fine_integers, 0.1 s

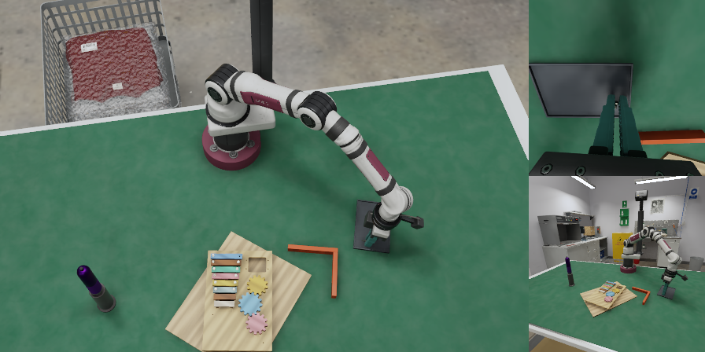R 368 320 18, -5 -12 -99, 92 -39 0, 6. Camera 978 -49 1504, -50 7 -87, 16 99 -1
36817,31995,1807,25533,16976,-1585,618

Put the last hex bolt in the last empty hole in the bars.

36837,31064,3537,24471,17993,-2062,0
